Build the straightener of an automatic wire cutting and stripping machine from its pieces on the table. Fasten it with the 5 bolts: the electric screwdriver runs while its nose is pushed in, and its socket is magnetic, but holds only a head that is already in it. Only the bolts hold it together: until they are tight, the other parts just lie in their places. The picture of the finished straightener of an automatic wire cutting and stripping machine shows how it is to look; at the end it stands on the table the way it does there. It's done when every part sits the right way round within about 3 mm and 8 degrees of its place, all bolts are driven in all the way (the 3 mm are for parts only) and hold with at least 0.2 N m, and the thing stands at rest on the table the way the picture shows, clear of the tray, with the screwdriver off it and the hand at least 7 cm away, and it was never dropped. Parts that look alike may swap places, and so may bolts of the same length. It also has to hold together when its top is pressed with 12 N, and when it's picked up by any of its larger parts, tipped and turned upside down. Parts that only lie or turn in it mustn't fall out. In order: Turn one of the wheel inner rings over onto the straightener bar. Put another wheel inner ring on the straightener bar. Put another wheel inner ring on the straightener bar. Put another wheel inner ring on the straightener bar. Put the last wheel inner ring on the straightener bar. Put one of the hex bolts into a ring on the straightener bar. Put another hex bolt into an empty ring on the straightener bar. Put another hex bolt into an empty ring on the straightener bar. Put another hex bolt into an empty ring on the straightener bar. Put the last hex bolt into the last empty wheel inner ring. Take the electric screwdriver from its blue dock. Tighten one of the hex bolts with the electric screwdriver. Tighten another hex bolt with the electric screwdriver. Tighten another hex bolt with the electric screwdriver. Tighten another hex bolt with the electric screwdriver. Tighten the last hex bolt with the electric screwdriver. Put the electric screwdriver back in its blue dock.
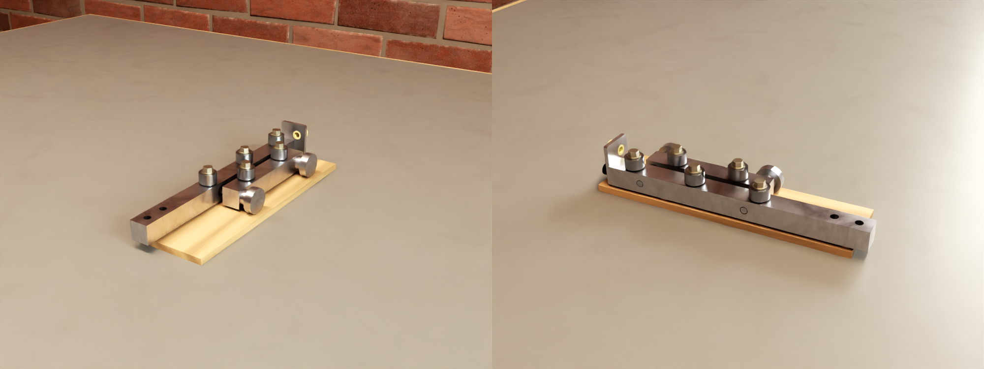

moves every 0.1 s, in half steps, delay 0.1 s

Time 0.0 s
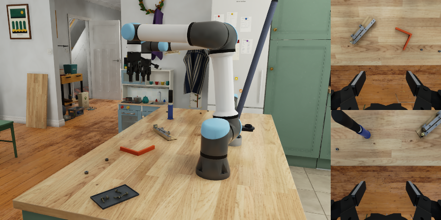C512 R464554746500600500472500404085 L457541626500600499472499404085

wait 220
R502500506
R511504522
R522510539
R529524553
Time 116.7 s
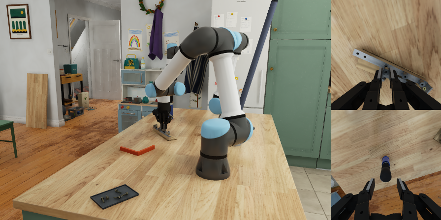C512 R510564764499600500440500420050 L497614650499600500420499560015

L498514501
L500514500
L500512500
L500508500
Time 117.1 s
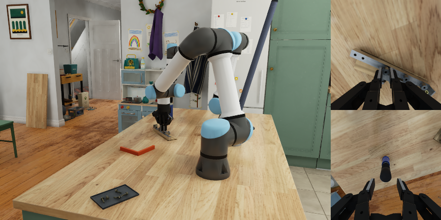C512 R510564764499600500440500420050 L497617651499600500420500560015

L500506500
L500504500500500500514
L500502500500500500507
hold
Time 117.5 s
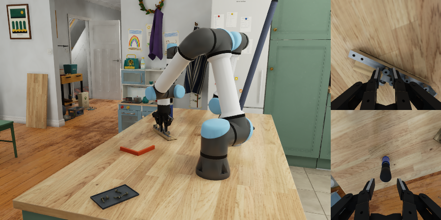C512 R510564764499600500440500420050 L497618651499600500420500560030

hold
hold
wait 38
L500492500
L499472498
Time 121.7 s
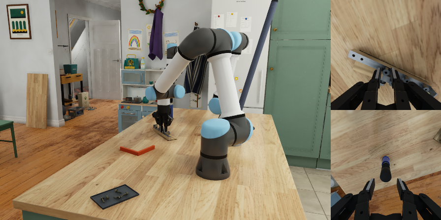C512 R510564764499600500440500420050 L497618651499600500420500560023

L497454486498498501500
L489448461496490500500
L481456435491484499493
L474470411489478500500
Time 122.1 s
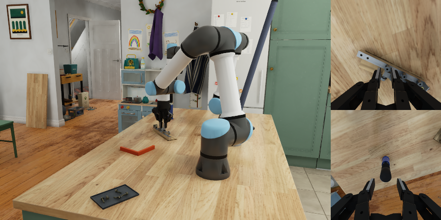C512 R510564764499600500440500420050 L495609645499600498417500556023

L471486400487474501500
L470494396485472500500
L469498398485470500500
L468500397483468500500
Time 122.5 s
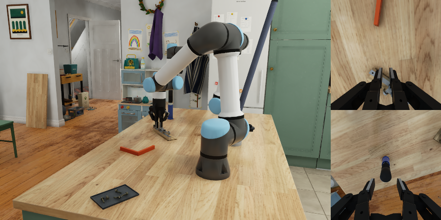C512 R510564764499600500440500420050 L490606626500600491409504541016

L469502394482466498500
L469500394482464498500
L468500392480464499500
L469498394478464498500
